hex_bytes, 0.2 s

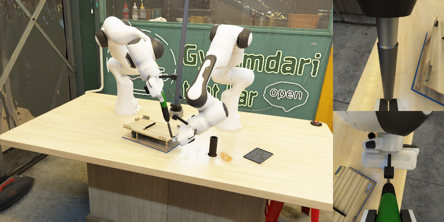R -7 394 1254, 46 89 -4, -8 -1 -100, 30. L 60 596 1246, -79 60 10, 12 0 99, 2. Camera 717, 1 34 94, 100 -3 0

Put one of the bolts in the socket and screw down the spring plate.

80D7F780B81D7FE74CFFF800800800800800800FFF
